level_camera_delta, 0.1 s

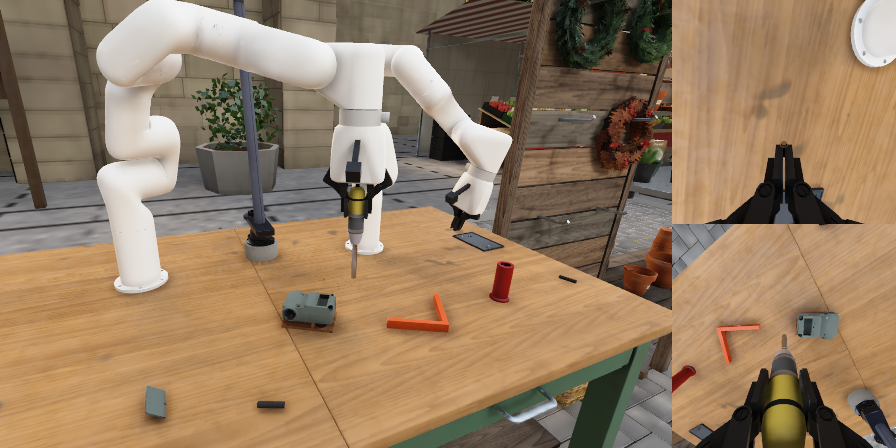R 46 202 693, 1 100 1, -99 1 14, 31. L 382 359 1065, -26 96 9, -57 -22 79, 2. Camera 480, 1 33 94, 100 -3 0

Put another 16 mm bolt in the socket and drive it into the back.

R500499500500500500469 L472490457493525521498
